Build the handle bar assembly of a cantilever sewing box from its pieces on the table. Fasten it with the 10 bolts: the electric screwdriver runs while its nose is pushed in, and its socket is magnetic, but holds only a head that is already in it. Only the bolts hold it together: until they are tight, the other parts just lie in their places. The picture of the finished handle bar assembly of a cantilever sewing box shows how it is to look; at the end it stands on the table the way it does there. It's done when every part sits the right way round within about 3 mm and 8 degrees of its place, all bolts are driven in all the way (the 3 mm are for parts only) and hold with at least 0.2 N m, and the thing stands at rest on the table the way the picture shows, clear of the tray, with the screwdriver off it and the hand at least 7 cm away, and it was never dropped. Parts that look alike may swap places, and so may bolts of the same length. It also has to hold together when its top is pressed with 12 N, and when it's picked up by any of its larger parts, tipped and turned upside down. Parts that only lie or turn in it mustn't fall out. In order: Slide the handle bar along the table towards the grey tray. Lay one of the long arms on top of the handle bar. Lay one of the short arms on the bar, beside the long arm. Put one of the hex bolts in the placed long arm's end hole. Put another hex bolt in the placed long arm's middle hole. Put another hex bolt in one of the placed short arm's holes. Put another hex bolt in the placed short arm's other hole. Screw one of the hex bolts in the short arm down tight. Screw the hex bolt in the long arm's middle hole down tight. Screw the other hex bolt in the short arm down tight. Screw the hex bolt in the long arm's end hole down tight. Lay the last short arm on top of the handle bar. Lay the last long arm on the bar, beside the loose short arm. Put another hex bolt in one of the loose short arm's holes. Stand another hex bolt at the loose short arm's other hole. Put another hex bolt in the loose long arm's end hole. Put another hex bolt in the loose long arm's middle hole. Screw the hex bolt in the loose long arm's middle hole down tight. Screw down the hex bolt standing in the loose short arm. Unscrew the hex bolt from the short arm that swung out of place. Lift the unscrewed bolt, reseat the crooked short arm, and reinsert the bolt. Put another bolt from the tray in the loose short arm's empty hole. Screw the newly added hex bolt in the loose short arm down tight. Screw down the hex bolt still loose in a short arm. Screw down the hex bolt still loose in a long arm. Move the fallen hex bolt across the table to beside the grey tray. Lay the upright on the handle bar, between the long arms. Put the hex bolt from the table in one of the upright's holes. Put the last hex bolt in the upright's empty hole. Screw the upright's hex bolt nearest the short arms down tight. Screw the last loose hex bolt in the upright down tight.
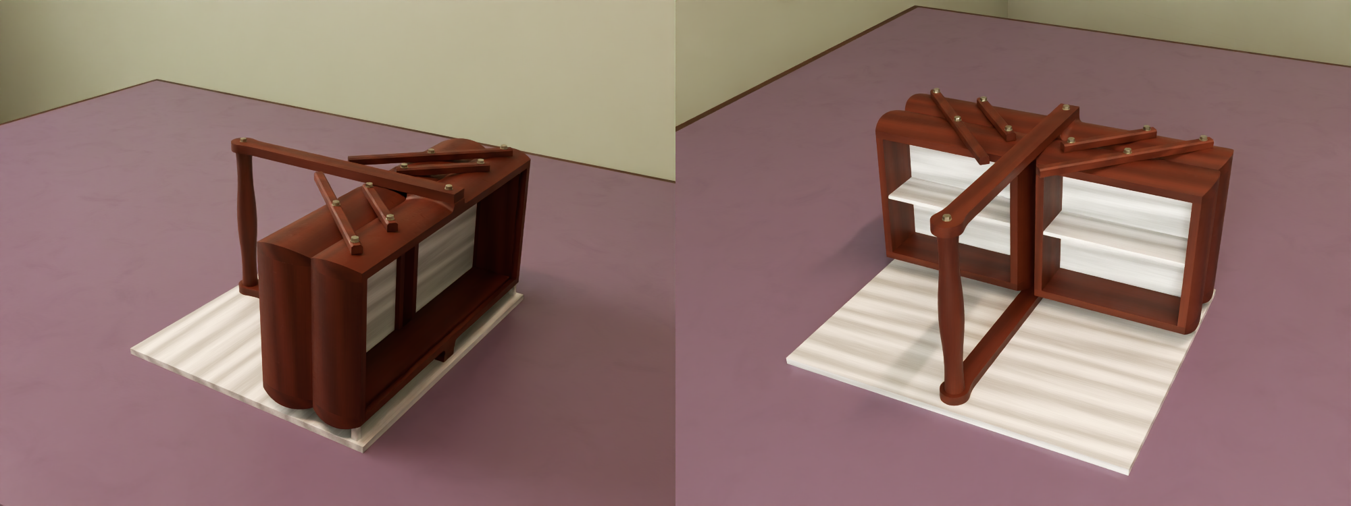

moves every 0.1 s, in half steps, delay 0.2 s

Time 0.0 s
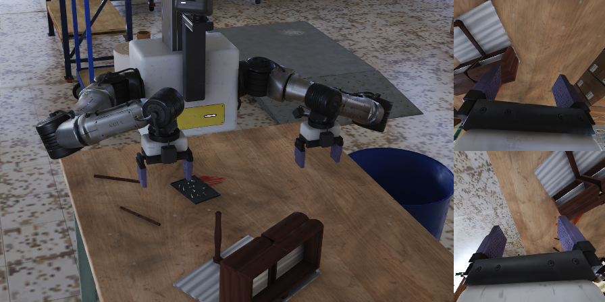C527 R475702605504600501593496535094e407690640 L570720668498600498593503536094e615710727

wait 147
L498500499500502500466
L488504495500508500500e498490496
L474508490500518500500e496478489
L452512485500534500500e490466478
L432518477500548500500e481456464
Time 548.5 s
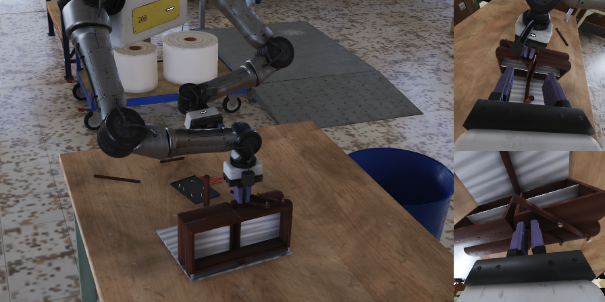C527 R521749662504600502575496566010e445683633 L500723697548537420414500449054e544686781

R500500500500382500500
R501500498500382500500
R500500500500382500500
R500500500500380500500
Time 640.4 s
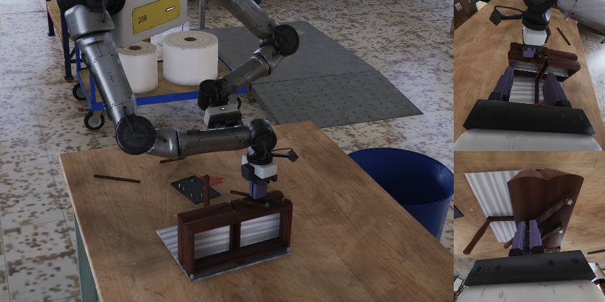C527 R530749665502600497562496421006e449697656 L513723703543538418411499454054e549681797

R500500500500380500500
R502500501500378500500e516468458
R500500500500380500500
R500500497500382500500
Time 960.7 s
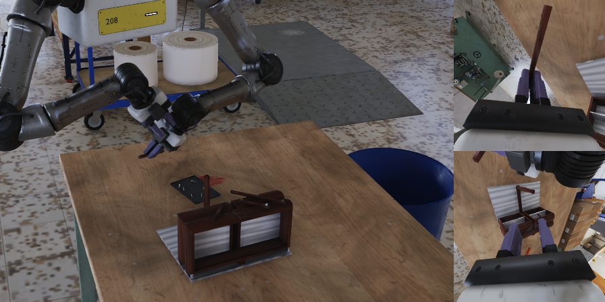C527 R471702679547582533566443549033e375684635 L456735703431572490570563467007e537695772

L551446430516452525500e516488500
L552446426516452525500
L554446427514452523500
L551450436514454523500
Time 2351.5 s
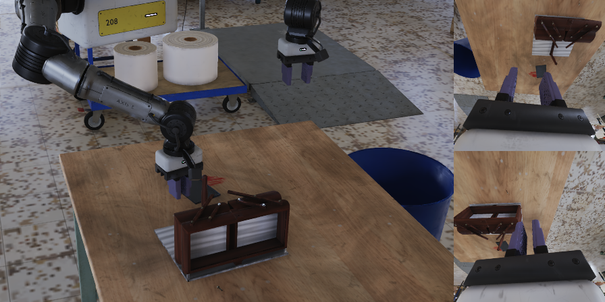C527 R481707599496600499419496441014e411628610 L552666681502600502406502466042e572604760

B500500555
B500500547
B500500532
B500500513
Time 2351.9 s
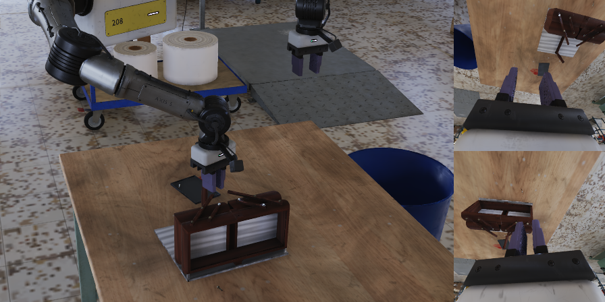C527 R504707609497600498429496429014e432628609 L561666702501600503413503452042e568604782

hold
hold
hold
hold
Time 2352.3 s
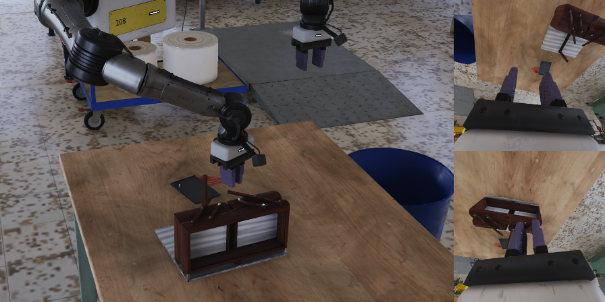C527 R509707612497600498432496427014e435628609 L562666706501600503414502448042e567604785

hold
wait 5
R500502500 L500502500
R500508500 L500510500
R500518500e500518500 L500518500e500520500
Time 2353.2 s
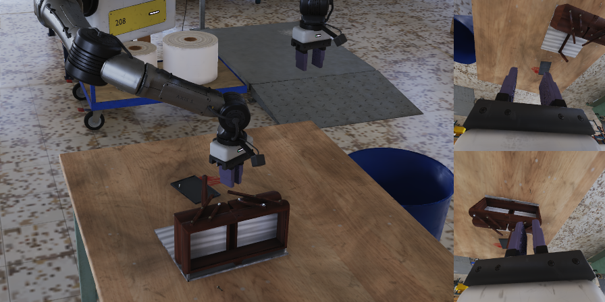C527 R509707612497600498432496427014e435628609 L562667707501600503414502448042e567604785

R500528500 L500526500
R499536502e498538499 L500534500e499538502
R500540500e498546499 L500542500e499546502
R500552500e498554499 L499554502e499554502
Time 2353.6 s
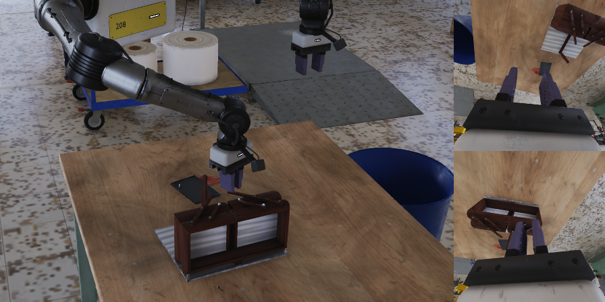C527 R509713612497600498432496427014e435633609 L562672706501600503414502448042e568609785

R500556500e501556498 L499556502e497556500
R500562500e500562497 L501562498e497564500
R500566500e500568497 L500566500e497568500
R500570500e500570497 L500570500e496572502
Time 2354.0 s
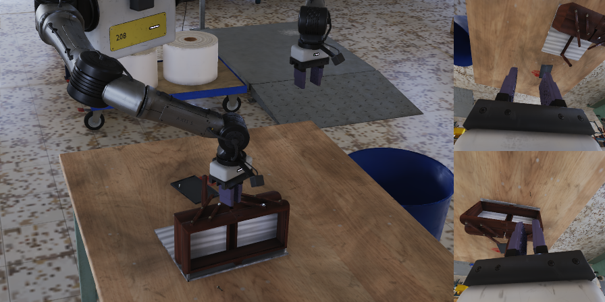C527 R509725612497600498432496427014e435646609 L562685706501600503414503448042e568622785

R500574500e500574494 L500572500e494574500
R500574500e501576493 L500574500e493576502
R500574500e501576490 L500576500e492576501
R500574500e502574489 L500574500e492574501
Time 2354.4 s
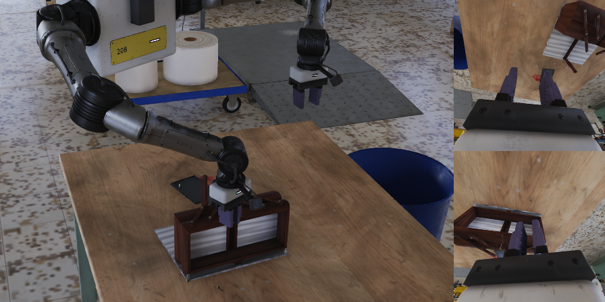C527 R509739612497600498432497427014e435662610 L562698707501600503414503448042e569638785

R502574501e502574486 L500574500e489572501
R502570501e502572483 L500568500e489570501
R500564500e502568480 L500564500e489566501
R500560500e501562477 L500560500e489560501
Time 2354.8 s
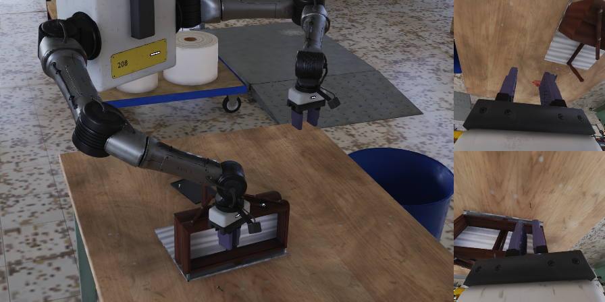C527 R509755612497600498432497427014e435677612 L562715707501600503414503448042e569654785

R501554498e501556474 L500554500e489554501
R503548500e501550474 L500548500e489548501
R500540500e503544473 L500540500e489538501
R500530500e501534472 L500530500e489530501
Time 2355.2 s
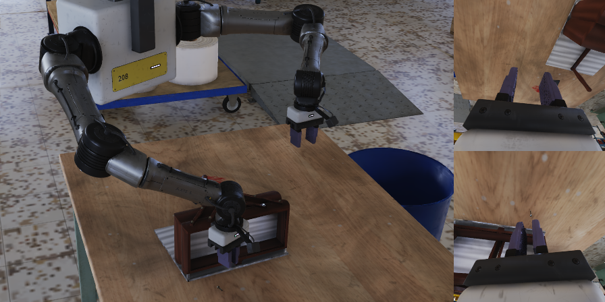C527 R509768612497600498432497427014e435689612 L562727707501600503414503448042e569666785

R501522498e501526474 L500522500e489522501
R503512500e501516477 L500512500e489514501
Re502506480 Le490504499
R500500500e502502483 Le490500499
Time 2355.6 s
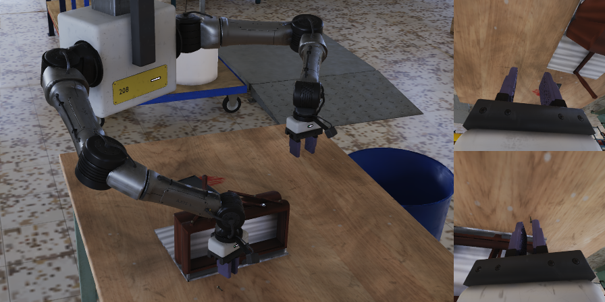C527 R509774612497600498432497427014e435695611 L562733707501600503414503448042e569671785

hold
hold
hold
L501504498
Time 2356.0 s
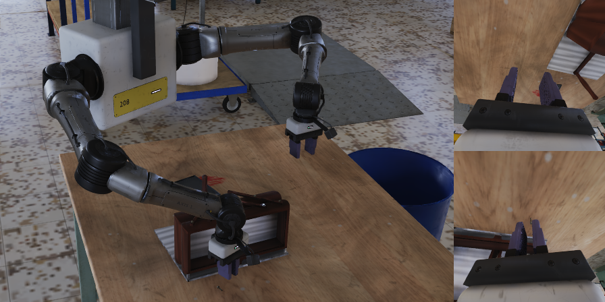C527 R509774612497600498432496427014e435695610 L562733707501600503414502448042e568671785

R500510500 L500510500
R500522500e500522500 L500522500e500522500
R500534500 L500534500
R499534502e498536499 L499534502e500536500
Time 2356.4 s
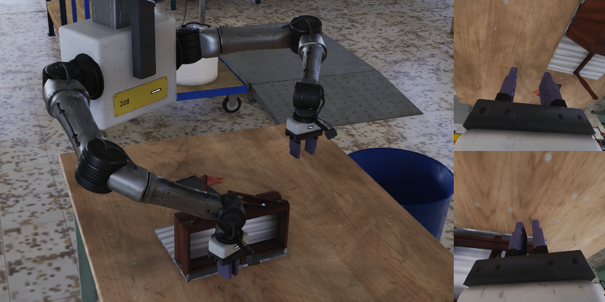C527 R509776612497600498432496427014e435697610 L562735706501600503414503448042e568672785

R500522500 L500522500
R500510500 L500510500
hold
hold
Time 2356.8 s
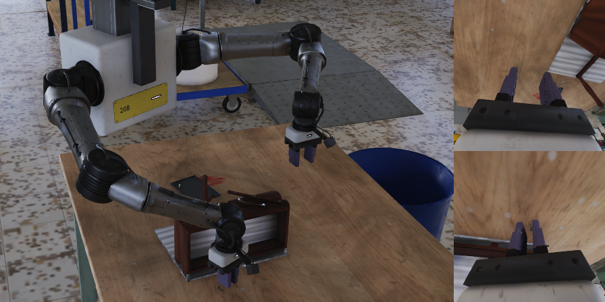C527 R508781612497600498432496427014e435702610 L562741707501600503414503448042e569677785

hold
hold
hold
hold
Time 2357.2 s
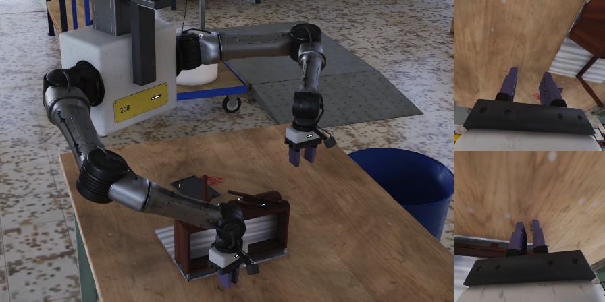C527 R509781612497600498432496427014e435702610 L562740707501600503414503448042e569677785

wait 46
R497508503
R495516506
R489524509500502500500
R489528509
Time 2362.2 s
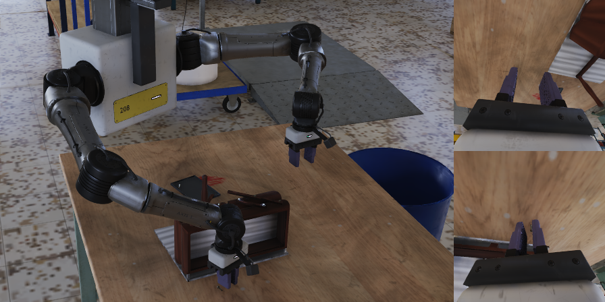C527 R508783613497600498432496427014e435702610 L562740707501600503414503448042e569677785

R492528506
R497522503
R499518502
R500514500
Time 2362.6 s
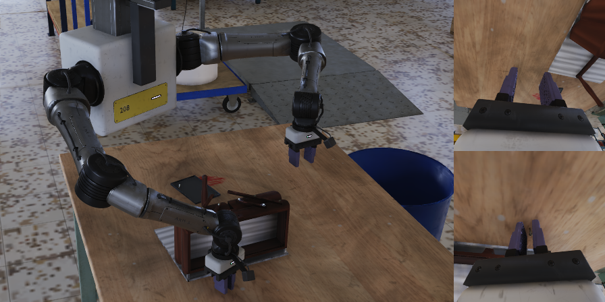C527 R506788614497600498431496427014e435706611 L562740707501600503414503448042e569677785

R500510500
R500506500
hold
R500502500500500500496
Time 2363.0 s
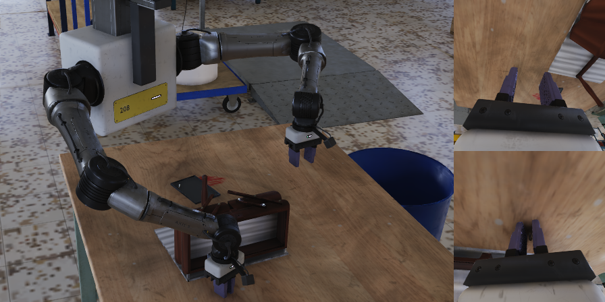C527 R506791614497600498431496428014e435707611 L562740706501600503414503448042e569677785

hold
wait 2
R502502501500500500497
hold
R500502503500500500497
